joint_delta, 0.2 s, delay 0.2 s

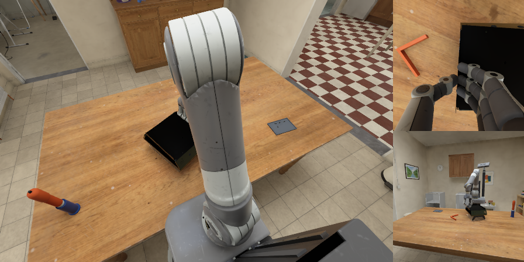R joints -12 19 -27 112 -5 60 -148, 530 -92 163, 0 0 -100, -37 93 0, 0, tips 0 -12 175, 30 6 178, 0 6 178, -30 6 178. Torso joints 673. Base. Camera 8 125 775, 56 -26 -79, -42 -91 0

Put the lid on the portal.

R499500502492495508498501t500524487i500487494m500486493r500486493 B500500500
